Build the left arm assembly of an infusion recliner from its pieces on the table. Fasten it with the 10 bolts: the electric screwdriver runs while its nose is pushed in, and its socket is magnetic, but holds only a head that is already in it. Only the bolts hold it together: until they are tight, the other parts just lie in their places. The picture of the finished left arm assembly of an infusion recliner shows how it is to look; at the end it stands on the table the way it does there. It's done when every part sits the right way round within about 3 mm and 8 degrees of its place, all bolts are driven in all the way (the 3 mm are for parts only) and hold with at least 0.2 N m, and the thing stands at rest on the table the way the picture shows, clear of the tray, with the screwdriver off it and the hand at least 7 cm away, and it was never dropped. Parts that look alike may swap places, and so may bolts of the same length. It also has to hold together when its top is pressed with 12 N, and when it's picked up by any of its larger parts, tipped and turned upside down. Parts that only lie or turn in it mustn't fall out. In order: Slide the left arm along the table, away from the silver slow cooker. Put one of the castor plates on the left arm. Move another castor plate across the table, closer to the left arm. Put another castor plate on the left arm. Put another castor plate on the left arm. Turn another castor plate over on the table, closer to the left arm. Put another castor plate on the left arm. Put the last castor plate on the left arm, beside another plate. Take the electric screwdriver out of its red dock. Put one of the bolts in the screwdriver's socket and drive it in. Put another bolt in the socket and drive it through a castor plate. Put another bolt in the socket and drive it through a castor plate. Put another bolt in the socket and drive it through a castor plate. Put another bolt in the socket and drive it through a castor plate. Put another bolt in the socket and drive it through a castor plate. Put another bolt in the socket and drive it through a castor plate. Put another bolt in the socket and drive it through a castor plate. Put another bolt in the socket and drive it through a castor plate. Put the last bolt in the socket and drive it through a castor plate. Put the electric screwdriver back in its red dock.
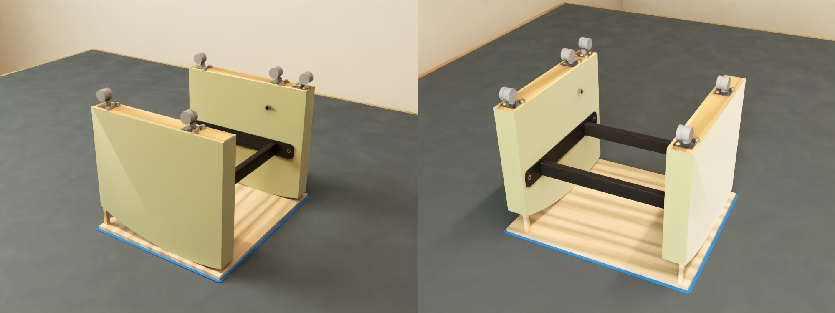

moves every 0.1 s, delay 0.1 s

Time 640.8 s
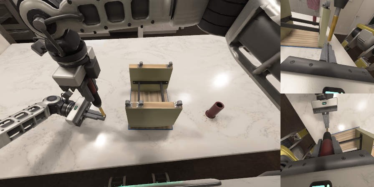C554 R464578301500600500507500600030e536519306 L464617301597517481481500402001e390578249 E496553

hold
L500500500
hold
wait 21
L500498500
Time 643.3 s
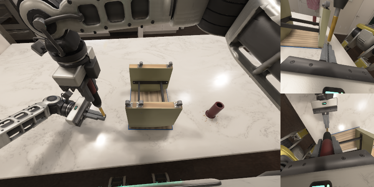C554 R464578301500600500507500600030e536519306 L464617301597517481481500402001e390578249 E496553

L499496500
L499496501
L500496501
L501497500
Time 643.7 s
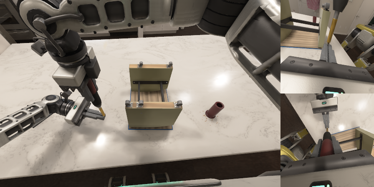C554 R464578301500600500507500600030e536519306 L463616301597517481481500402001e390577249 E496553

L501498499
R500499500500495500500
R500500500500487500500 L501499500
R500500500500482500500 L501499500
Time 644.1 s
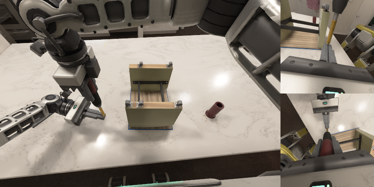C554 R464577301500600500501500600030e536519306 L464615301597517481481500402001e389577249 E496553

R500500500500481500500
R500500500500481500500
R500500500500481500500
R500500500500481500500
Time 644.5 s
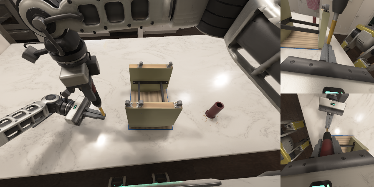C554 R464577301500600500472500596030e536520306 L464615301597517481481500402001e389577249 E496553

R500500500500481500500
R500500500500481500500
R500500500500481500500
R500500500500481500500 L500499500500500500500
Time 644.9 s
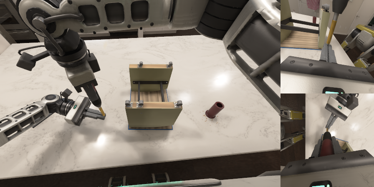C554 R463577301500600500445500584030e536521306 L464615301597517481481500402001e389577249 E496553

R500500499500481500500 L500499500500500501500
R500500499501481500500
R500500500500481500500
R500500500500481500500 L499499500500500501500
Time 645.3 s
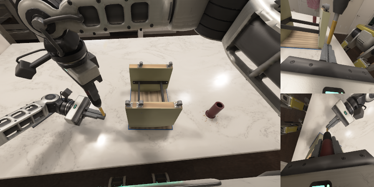C554 R463577301500600500423500564030e536521306 L464615301597518481481500402001e389577249 E496553

R500500500500481500500
R500500500500491500500
R501500500500507500500 L500500500500500500500
R501500500500517500500 L500500500500500501500
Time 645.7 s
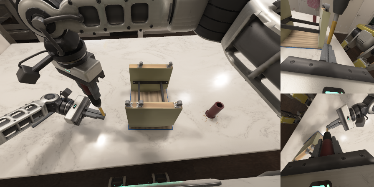C554 R463577301500600500413500549030e535522306 L464615301596519482481500402001e389576249 E496553

R500500500500520500500
R500500500500520500500 L499499500500500501500
R500500500500519500500
R500500500500519499500
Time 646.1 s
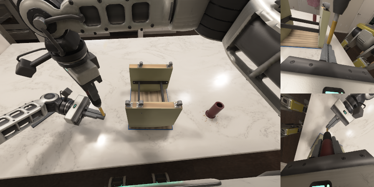C554 R464577301499600500431500573030e536522306 L464615301596521481481500402001e388576249 E496553

R500500500500519499500 L500499500501500500500
R500500500501519500500 L500499500501500501500
R501500500500519500500
R501500500500519500500
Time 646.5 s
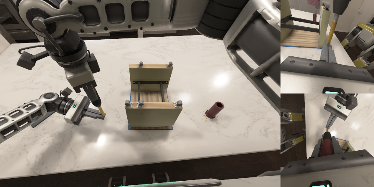C554 R463577301500600500455500589030e536521306 L464615301596523482481500402001e388575249 E496553

R500500500500519499500 L500499500500500501500
R500500500500519499500
R500500500500519500500
R500500500500519500500 L499499500
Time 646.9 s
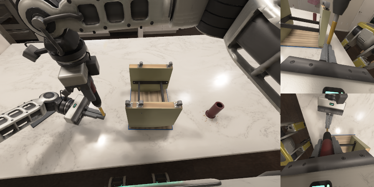C554 R464577301500600500483500599030e536520306 L464615301595524482481500402001e388575249 E496553

R500500500500519500500
R500500500500514500500 L499500500500500501500
hold
hold
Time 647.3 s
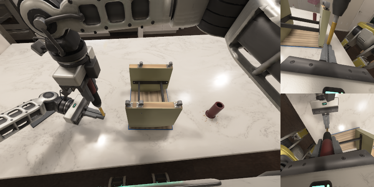C554 R463577301499600500507500600030e536520306 L464615301595525482481500402001e388575249 E496553

R500499500500500499500
hold
hold
R501500500
hold
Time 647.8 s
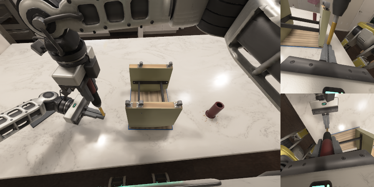C554 R463577301500600500507500600030e536519306 L464615301595524482481500402001e387575249 E496553

hold
hold
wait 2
L500500500500500500514
L500500500500500500510
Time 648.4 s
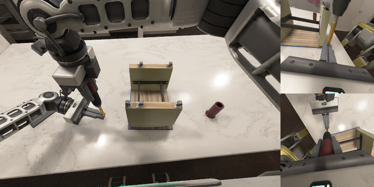C554 R463577301500600500507500600030e536519306 L464615301595525482481500402004e387575249 E496553

hold
hold
L499500500
L497499500
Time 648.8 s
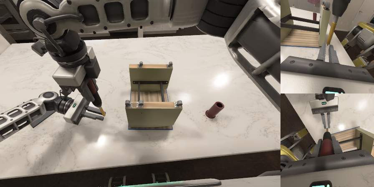C554 R464578301500600500507500600030e535519306 L463615301595524482481500402011e387575249 E496553

R502498501 L492498501
R506496505 L485498503
R513493510 L478498505
R522490517 L472499506
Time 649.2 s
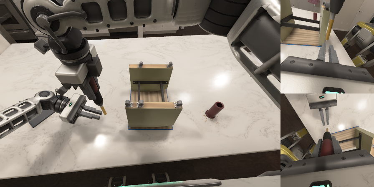C554 R466577303500600500507500600030e537519306 L458614302595525482481500402011e387574248 E496553

R529487523 L466500507
R533485526 L461501508e497493506
R535485526 L461502508500500500528
R536485527 L466502507
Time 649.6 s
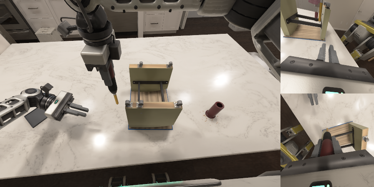C554 R479571313500600500507500600030e549517308 L443614306595524482481500402017e385571250 E496553

R535484527 L474502505
R535485527 L483501503
R535485527 L490501501
R535485526 L496500501
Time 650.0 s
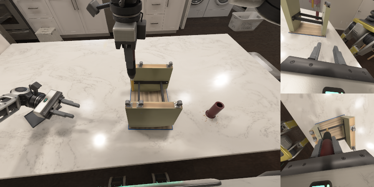C554 R494565325500600500507500600030e562515307 L432615307595524482481500402039e386570252 E496553

R534484526
R534484527
R534484527
R535485527
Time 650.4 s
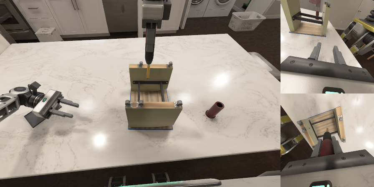C554 R510558337500600499507500600030e572514305 L432615308595524482481500402039e386570253 E496553

R534485527e513493495
R533486526
R530490523
R524498518
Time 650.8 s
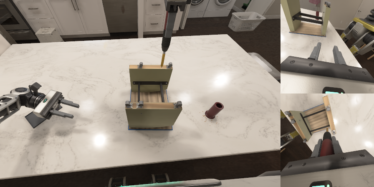C554 R525553349500600499507501600030e578513303 L432616308595524482481500402039e386571253 E496553

R515505512
R507511506
R502511502
R500508500
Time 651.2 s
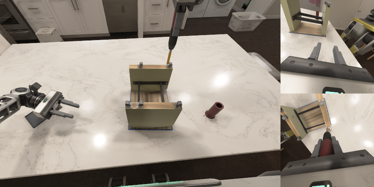C554 R531556354500600500507500600030e580514303 L432616308595524482481500402039e386571253 E496553

R500504499
hold
hold
hold
hold
R500499500
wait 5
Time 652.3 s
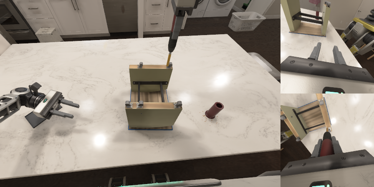C554 R531558353500600500507500600030e581516303 L432616308595524482481500402039e386571253 E496553

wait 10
R500500500
R501500501
R501501501
R501502500
R500503500
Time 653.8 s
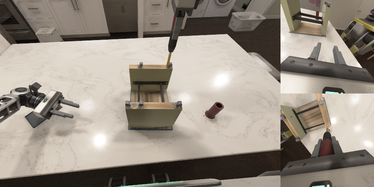C554 R531559354500600500507500600030e581516303 L432616308595524482481500402039e386571253 E496553

R500503500
R500503500
R500502500
R500501499
